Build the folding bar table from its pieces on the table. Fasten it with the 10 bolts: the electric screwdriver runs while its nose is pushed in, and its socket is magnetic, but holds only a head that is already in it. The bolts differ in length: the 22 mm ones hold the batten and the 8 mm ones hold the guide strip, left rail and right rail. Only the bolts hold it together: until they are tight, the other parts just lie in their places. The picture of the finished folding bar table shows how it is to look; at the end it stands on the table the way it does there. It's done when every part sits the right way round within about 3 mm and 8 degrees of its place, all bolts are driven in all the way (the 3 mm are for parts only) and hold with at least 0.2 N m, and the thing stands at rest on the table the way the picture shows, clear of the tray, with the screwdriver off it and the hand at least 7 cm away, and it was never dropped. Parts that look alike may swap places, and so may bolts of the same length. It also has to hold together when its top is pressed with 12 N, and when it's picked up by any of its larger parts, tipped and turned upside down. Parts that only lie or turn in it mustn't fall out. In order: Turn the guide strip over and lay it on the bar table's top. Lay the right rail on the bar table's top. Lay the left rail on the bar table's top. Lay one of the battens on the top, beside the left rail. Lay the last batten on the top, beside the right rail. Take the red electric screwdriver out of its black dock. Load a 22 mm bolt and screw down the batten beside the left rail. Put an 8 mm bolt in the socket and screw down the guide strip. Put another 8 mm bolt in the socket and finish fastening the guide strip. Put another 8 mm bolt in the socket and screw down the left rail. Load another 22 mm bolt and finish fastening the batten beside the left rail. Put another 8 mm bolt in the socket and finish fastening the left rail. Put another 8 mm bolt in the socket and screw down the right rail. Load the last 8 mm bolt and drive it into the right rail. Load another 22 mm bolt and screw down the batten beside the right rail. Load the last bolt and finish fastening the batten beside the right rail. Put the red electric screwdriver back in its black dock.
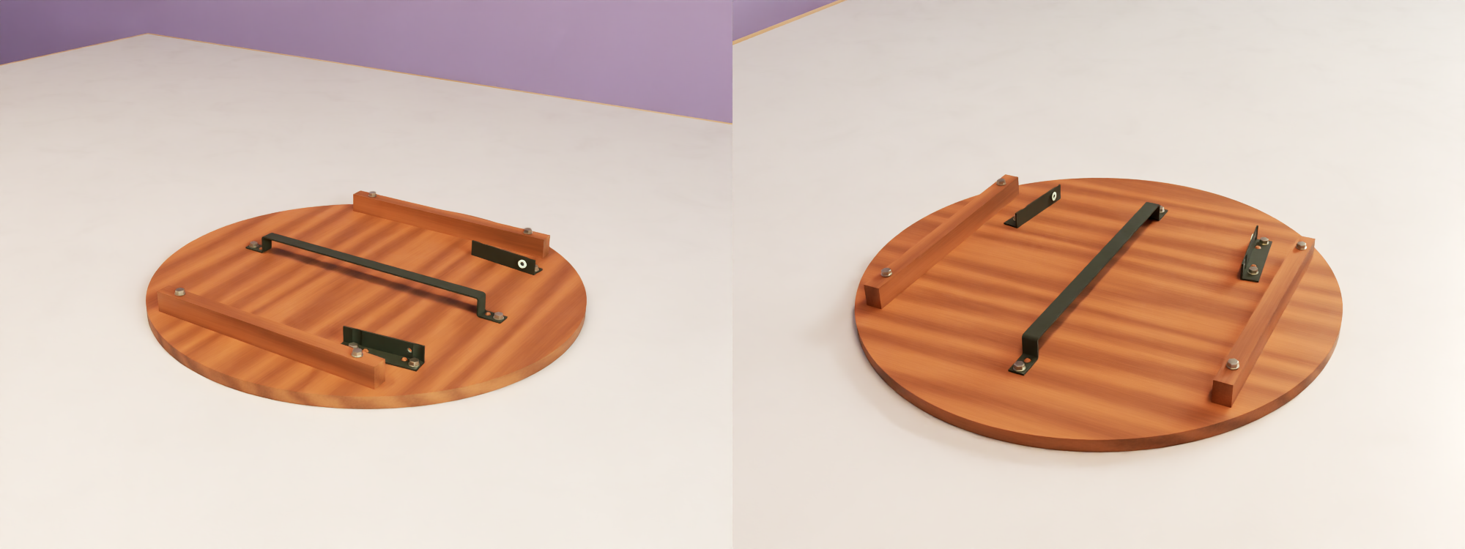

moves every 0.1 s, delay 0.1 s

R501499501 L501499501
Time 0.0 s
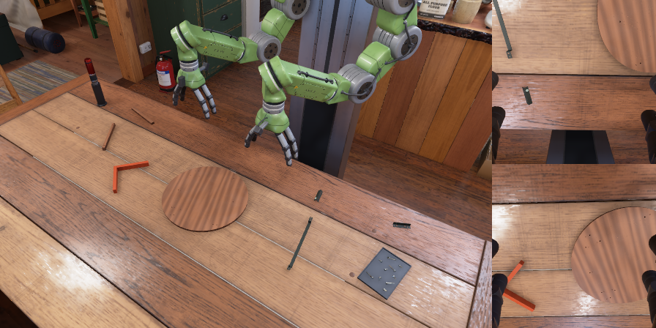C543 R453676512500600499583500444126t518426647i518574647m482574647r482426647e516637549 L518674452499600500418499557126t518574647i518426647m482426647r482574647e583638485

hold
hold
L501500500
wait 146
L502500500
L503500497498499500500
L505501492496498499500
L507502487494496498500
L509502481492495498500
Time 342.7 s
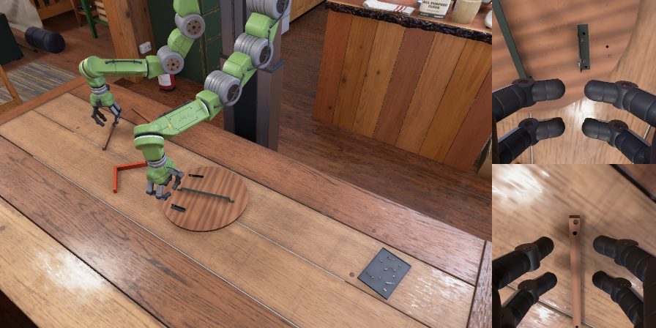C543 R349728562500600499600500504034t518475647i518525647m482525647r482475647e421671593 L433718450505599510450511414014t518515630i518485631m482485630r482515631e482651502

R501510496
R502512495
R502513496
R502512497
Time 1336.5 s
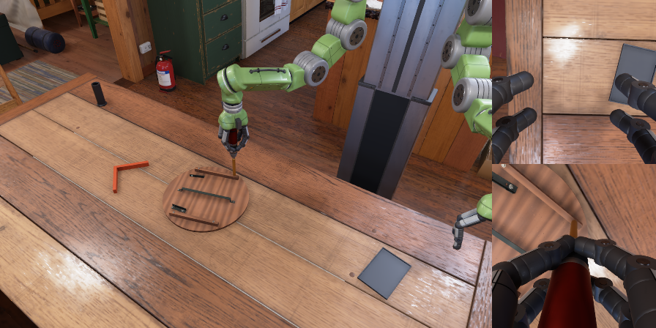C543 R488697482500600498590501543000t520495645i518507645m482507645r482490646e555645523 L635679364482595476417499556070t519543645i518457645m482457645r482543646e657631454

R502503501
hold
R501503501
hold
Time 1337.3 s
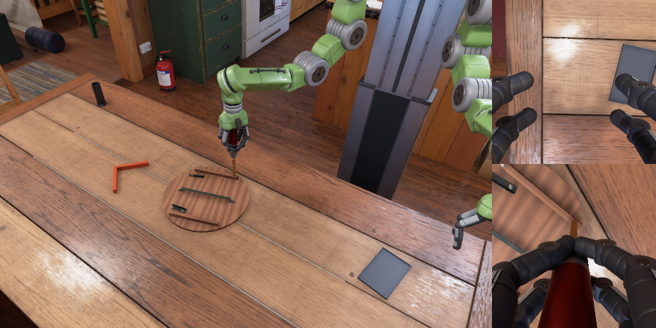C543 R488697482500600498590501543000t520495645i518507645m482507645r482490646e555645523 L635679364482595476417499556070t519543645i518457645m482457645r482543646e657631454

R501503501501500500500
hold
hold
R501503502
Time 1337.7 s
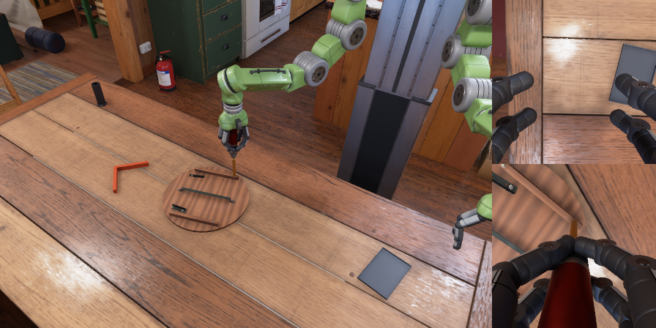C543 R488698482499600499590501543000t520495645i518507645m482507645r482490646e555645523 L635679364482595476417499556070t519543645i518457645m482457645r482543646e657631454

hold
hold
hold
hold
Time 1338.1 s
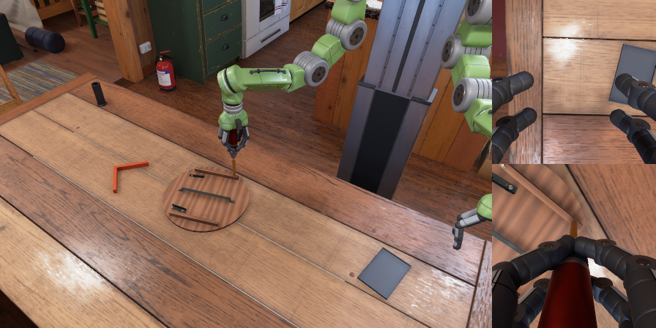C543 R488698482499600499590501543000t520495645i518507645m482507645r482490646e555645523 L635679364482595476417499556070t519543645i518457645m482457645r482543646e657631454

R501503501
hold
hold
R501503502
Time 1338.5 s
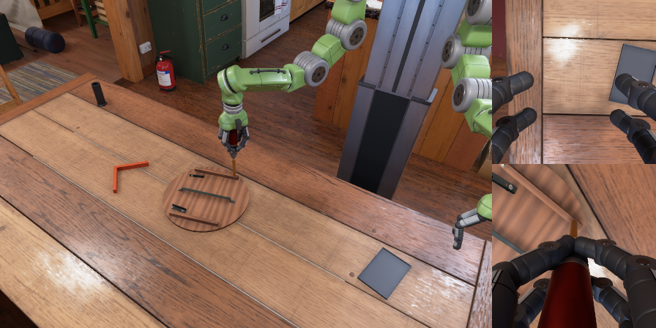C543 R488698482499600499590501543000t520495645i518507645m482507645r482490646e555645523 L635679364482595476417499556070t519543645i518457645m482457645r482543646e657631454

hold
hold
hold
R501504502
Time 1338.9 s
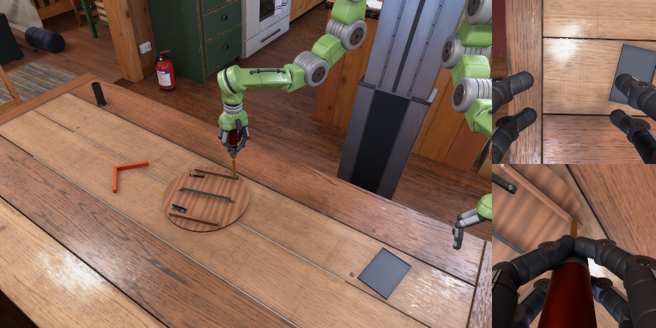C543 R488698482499600499590501543000t520495645i518507645m482507645r482490646e555645523 L635679364482595476417499556070t519543645i518457645m482457645r482543646e657631454

hold
hold
hold
hold
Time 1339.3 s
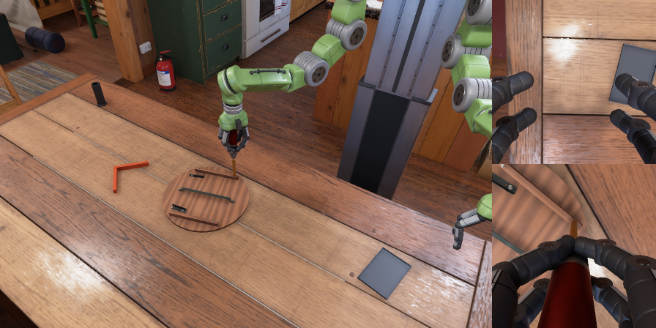C543 R488698482499600499590501543000t520495645i518507645m482507645r482490646e555645523 L635679364482595476417499556070t519543645i518457645m482457645r482543646e657631454

hold
hold
R501504501
hold
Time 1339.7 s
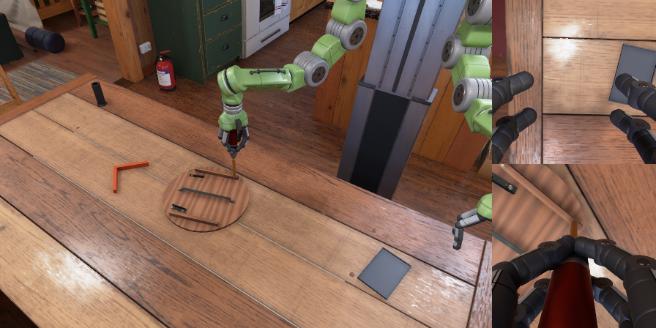C543 R488698482499600499590501543000t520495645i518507645m482507645r482491645e555645523 L635679364482595476417499556070t519543645i518457645m482457645r482543646e657631454

hold
hold
hold
hold
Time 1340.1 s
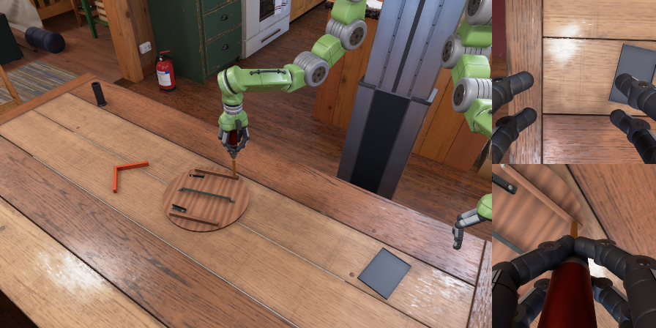C543 R488698482499600499590501543000t520495645i518507645m482507645r482491645e555645523 L635679364482595476417499556070t519543645i518457645m482457645r482543646e657631454

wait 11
R502502501
R503500500501500500500
R505500499503500502500
R509500496504500505500
R513501493506500508500
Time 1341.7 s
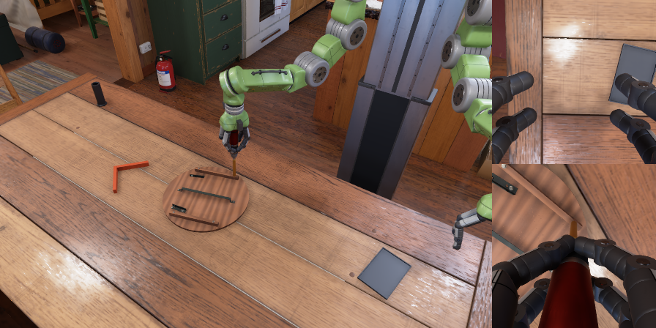C543 R489698481496600502590503543000t520495645i518507645m482507645r482491645e557646522 L635679364482595476417499556070t519543645i518457645m482457645r482543646e657631454

R516501491507500510500
R517503490508500511500
R517504489508500512500
R516504491508500511500
